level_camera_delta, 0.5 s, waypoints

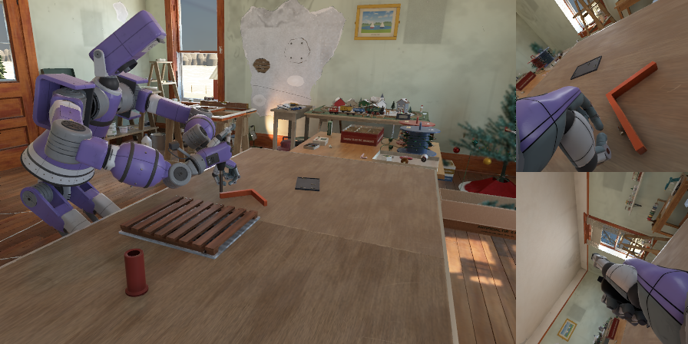R -106 227 1146, 10 -33 94, 98 -11 -15, 0, tips 67 95 79, 21 34 77, 5 29 63, -11 28 59. L -107 447 1276, 3 100 1, -93 3 -37, 0, tips 17 -36 106, 18 -58 108, 6 -44 74, -10 -40 66. Base. Camera 1237, 1 29 96, 100 -2 0

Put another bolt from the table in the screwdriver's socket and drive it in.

R500499500500501500500t497501500i500500496m500502498r500502500 L510514480481497492501t500500500i500500499m500500500r500500500 B500500500
